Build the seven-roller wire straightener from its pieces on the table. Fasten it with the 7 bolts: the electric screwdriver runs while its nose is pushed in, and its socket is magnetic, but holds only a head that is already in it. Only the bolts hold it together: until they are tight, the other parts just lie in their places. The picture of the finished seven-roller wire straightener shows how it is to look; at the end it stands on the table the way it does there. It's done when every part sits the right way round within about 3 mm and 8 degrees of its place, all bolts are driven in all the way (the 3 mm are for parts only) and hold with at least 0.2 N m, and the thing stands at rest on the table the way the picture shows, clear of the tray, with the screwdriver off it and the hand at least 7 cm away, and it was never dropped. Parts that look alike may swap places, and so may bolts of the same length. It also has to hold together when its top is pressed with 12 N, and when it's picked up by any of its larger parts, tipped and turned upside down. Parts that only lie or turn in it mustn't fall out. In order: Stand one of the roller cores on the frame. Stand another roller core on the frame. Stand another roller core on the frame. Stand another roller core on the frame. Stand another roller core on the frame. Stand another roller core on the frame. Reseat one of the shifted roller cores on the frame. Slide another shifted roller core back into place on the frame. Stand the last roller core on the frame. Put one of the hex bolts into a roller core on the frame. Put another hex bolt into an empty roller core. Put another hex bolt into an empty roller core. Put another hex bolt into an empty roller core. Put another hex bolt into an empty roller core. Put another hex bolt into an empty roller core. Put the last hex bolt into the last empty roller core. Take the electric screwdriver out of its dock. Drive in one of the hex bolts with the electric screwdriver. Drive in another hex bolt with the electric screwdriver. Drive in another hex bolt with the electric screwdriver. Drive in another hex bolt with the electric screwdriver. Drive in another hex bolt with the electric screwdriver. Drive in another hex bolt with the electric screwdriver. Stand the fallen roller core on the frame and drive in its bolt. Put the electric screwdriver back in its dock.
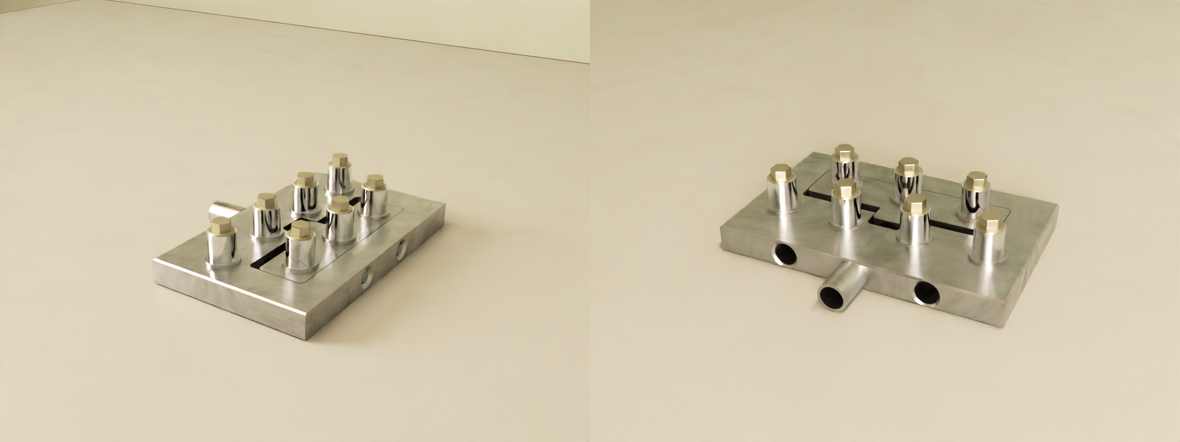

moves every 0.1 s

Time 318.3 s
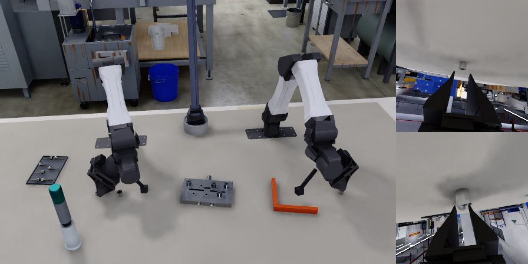C535 R414710465425566498512510401026 L612704462577564507488503599031

R499500499500499501495
hold
R499500499500499501495
hold
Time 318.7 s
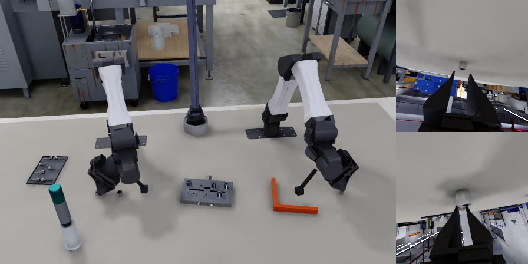C535 R414710465425566498512510401016 L612704462577564507488503599031

R498500499500499501495
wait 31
R499499499
R499497499
R499493499
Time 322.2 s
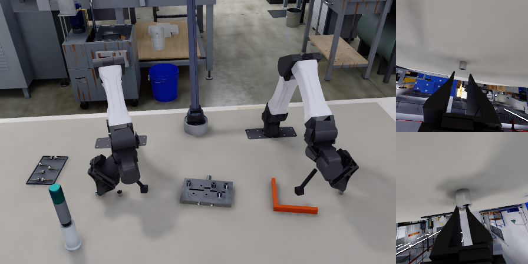C535 R414710465425566498513511401015 L612704462577564507488503599031

R499488499
R499482500
R500479500500500500500
R504479500501501497500
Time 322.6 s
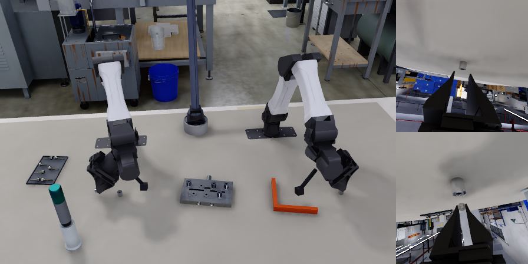C535 R414706464425567496513508401015 L612704462577564507488503599031

R511482497501501493500
R520487494502502487500
R529492491502503480500
R537496489503504475500
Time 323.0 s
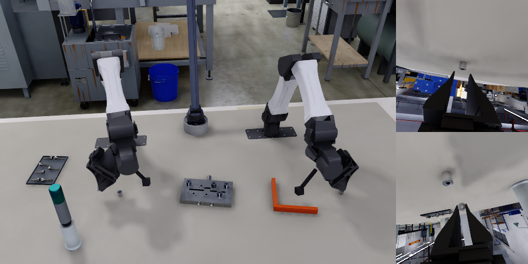C535 R419701460433574496511505401015 L612704462577564507488503599031

R542499490503504472500
R547501491504503470500
R549502493504502470500
R551501494504502469500
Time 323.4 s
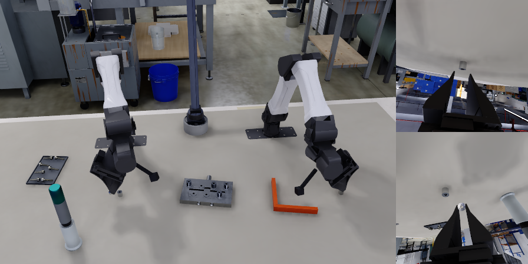C535 R430700456453588498509503400015 L612704462577564507488503599031

R553501495504501469500
R555499496504501468500
R557498497504501468500
R559498497503500468500
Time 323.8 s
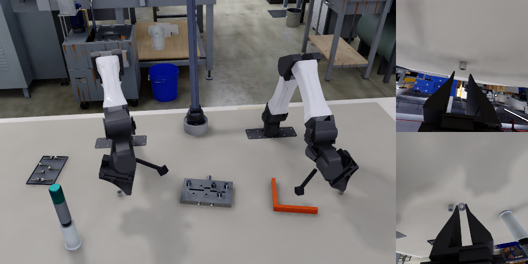C535 R444700454479598501509503400015 L612704462577564507488503599031

R560497498503500468500
R560496499503499468500
R561495499502499468500
R561494500502499468500
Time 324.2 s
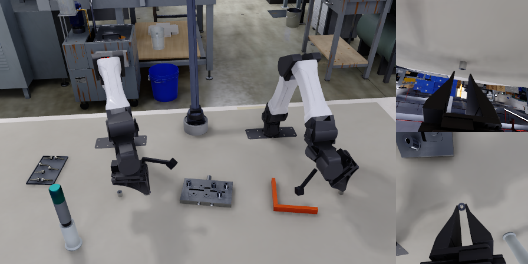C535 R459700454505600504511503401015 L612704462577564507488503599031

R562493502502499468500
R562493504503499468500
R562492505503498467500
R561491507503498468500
